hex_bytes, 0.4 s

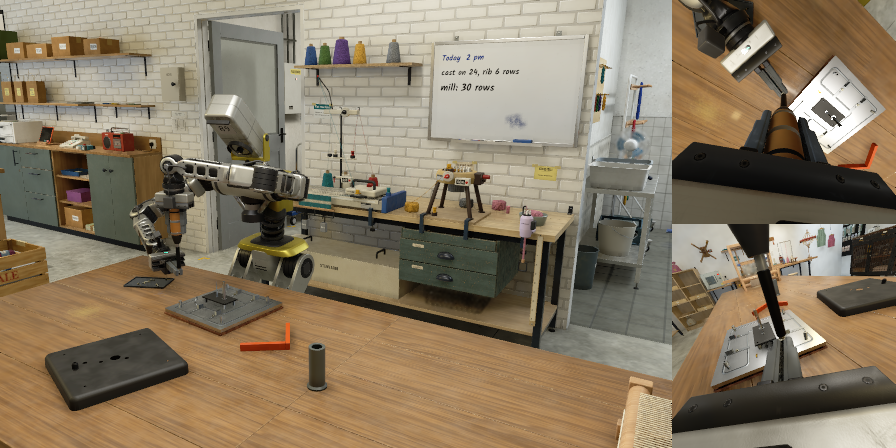R -516 569 1679, 60 15 -79, -79 0 -61, 2. L -509 425 1671, 0 100 0, 98 0 -20, 36. Base. Camera 666, 0 24 97, 100 0 0

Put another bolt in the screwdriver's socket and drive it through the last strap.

8077FE7FE800800800FEE805800808800800800FFF800800800
